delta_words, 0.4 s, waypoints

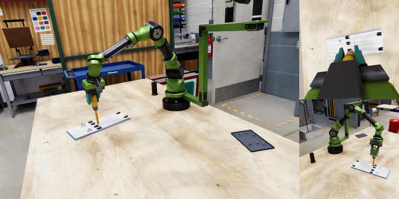R -314 324 974, -28 90 33, 77 1 64, 34. Camera 473, -3 33 94, 100 8 0

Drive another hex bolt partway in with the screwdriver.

R left 2 down 1 near 1 close 34
